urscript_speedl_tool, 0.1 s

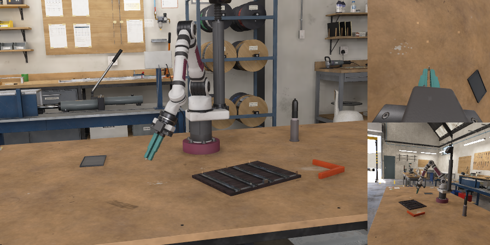R -140 374 1390, -46 87 -17, -83 -35 44, 6. Camera 447, -1 18 98, 100 3 0

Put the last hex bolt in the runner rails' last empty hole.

speedl(in_tool([0.031, -0.098, -0.031, -0.10, 0.12, -0.69]), a=5)
rq_move(255)
